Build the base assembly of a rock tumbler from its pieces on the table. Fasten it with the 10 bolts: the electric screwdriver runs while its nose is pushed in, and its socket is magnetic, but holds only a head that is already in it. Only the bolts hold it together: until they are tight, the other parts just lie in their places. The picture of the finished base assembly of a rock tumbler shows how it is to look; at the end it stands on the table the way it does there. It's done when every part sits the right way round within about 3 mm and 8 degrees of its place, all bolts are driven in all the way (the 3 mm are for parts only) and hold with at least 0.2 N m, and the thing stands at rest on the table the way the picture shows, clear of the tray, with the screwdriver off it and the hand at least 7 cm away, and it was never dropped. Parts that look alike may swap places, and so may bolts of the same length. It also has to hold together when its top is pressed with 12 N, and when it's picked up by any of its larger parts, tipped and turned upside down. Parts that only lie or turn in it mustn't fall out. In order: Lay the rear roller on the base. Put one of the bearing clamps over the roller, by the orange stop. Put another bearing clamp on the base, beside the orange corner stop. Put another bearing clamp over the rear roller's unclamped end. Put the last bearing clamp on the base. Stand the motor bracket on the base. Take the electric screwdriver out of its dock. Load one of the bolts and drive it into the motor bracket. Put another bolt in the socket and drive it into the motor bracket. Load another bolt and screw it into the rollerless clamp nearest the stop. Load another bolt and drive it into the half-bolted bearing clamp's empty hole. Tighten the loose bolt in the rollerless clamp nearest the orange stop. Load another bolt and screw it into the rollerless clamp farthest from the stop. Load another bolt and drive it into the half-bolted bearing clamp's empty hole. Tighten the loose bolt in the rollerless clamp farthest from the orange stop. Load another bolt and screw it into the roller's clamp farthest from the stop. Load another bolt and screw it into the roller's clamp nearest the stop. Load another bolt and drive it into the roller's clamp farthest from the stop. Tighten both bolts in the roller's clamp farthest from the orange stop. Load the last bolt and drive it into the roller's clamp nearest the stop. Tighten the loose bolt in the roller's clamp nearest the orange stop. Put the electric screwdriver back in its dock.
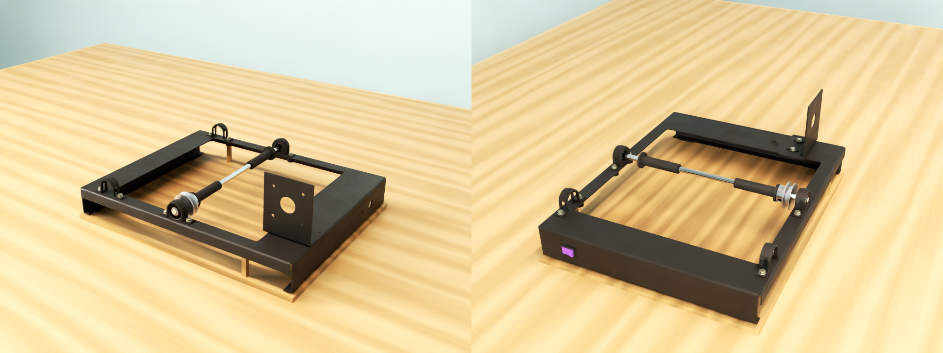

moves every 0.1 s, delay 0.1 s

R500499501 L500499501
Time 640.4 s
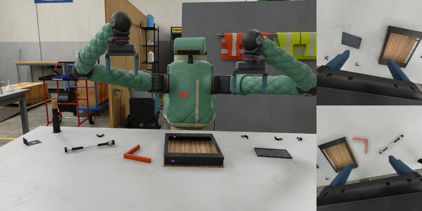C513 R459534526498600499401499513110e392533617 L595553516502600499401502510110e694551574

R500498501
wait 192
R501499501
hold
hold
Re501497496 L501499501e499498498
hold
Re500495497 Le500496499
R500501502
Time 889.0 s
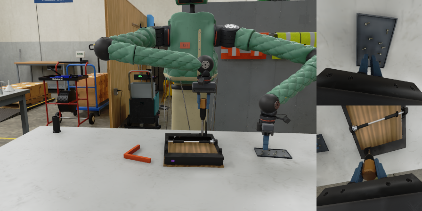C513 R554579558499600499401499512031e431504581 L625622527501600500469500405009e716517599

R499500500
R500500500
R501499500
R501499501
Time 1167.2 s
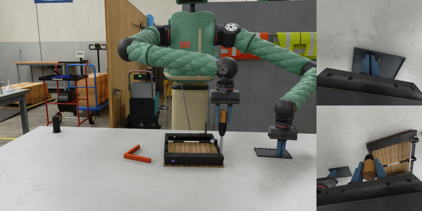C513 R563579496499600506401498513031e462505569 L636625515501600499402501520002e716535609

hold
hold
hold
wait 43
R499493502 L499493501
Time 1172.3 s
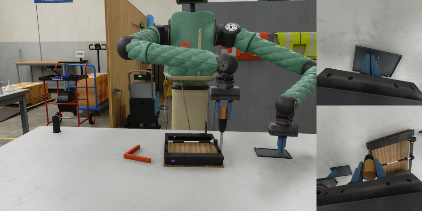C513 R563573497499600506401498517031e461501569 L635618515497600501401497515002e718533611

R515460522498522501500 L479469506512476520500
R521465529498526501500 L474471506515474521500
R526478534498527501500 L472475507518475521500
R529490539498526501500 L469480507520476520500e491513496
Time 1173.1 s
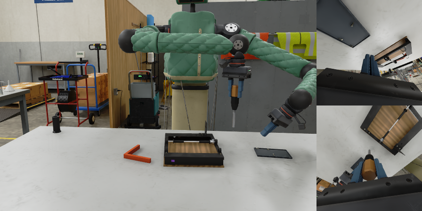C513 R584558521498600501433498575031e465496567 L612602521437573527431464438002e715542613

R511501517499510500500 L463494508528484516500
R506500511500506500500 L465494507529486516500
R502499505500503499500 L468496507529489515500
L472498505526492512500e476524494
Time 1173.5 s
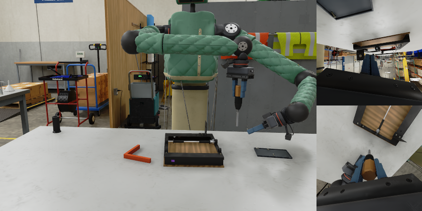C513 R588559527498600500443499582031e467497567 L597601525417543535455483412002e707553613

L479499503519495509500
L487500503512497506500
hold
hold
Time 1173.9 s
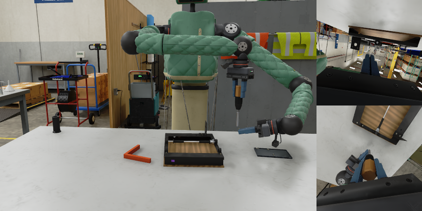C513 R588559526499600500444499583031e467497567 L589601527410523538462502408002e703558613

hold
hold
hold
hold
hold
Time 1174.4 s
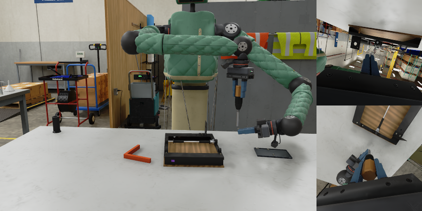C513 R588559526499600500444499583031e467497567 L589601527410524538461501408002e703558613

L499498501
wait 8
R501500502
R503502503
R503503503
R501503502
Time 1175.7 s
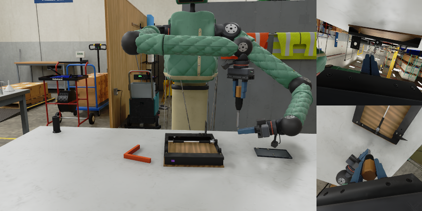C513 R589560527499600500444499583031e468498567 L589601527410524538461501408002e703558613

R500501502
R499499502
hold
hold
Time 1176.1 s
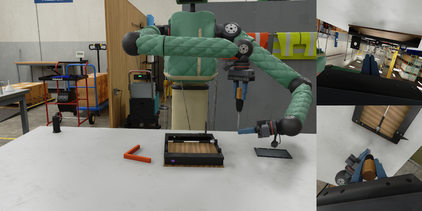C513 R590561527499600500444499583031e468498567 L589601527410524538461501408002e703558613

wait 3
R500499501
R500500501
R501500501
R500500502
R500500503
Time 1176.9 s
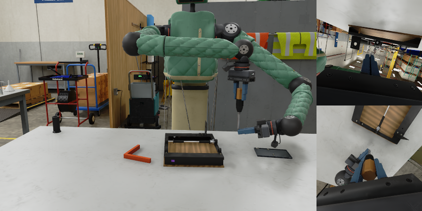C513 R590562527498600500444499583031e469498566 L590601527411524538461502408002e703558613

R498499503
R497498503500500500500
R496499501
R497499500
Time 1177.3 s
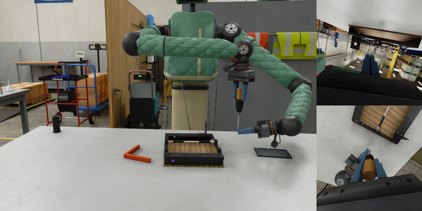C513 R590562527499600499444500583031e468498567 L589601527411524538461501408002e703558613

R499499499
R500499499
R501499500
R501499502
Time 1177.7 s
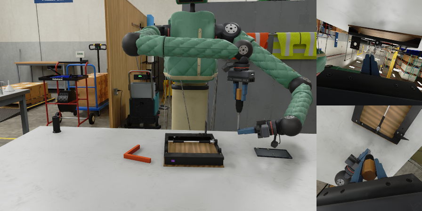C513 R590562527499600501444499583031e469499567 L589601526410524538462502408002e703558613

R500499503
R499499503
R497499503
R497499502
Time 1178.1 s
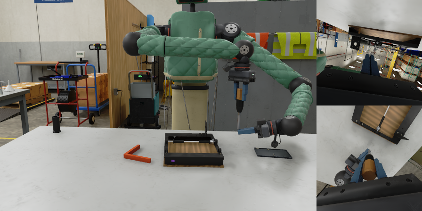C513 R590562527498600500444499583031e468498567 L589601527411524538461501408002e703558613

R497499501
R498499500
R499499500
R500499500
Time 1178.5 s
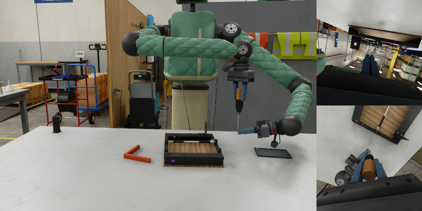C513 R590562527499600500444500583031e468499567 L589601527411524538461501408002e703558612

R500499501
hold
R499499502
hold
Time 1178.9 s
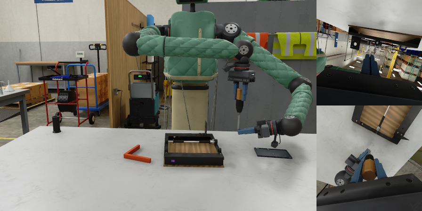C513 R590562527499600500444499583031e468499567 L589601527411524538462501408002e703558613

hold
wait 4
R499499502500497500500
R499498502500491500500
R499498501500482500500
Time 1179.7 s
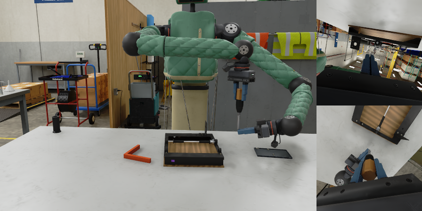C513 R590562527499600500441499581031e468498567 L589601527411524538461501408002e703558613

R499499501500472500500
R500499501500465500500
R500498501500462501500
R500498501500463501500
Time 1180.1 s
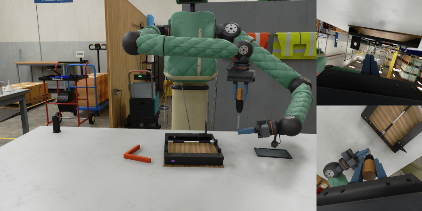C513 R590563527499600499413499549031e469496566 L589601527411524538461501408002e703558613

R499498502500463500500
R499499502500462500500
R499498501500463500500
R499498501500462500500
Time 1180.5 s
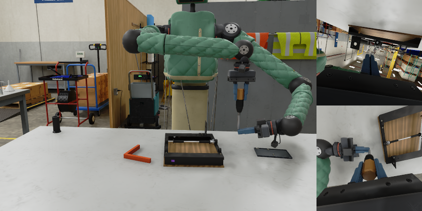C513 R589563528499600498400499496031e469495566 L589601527411524538461501408001e703558613

R500499501500462500500
R500499502500463501500
R500498502500466501500
R499498502500481500500
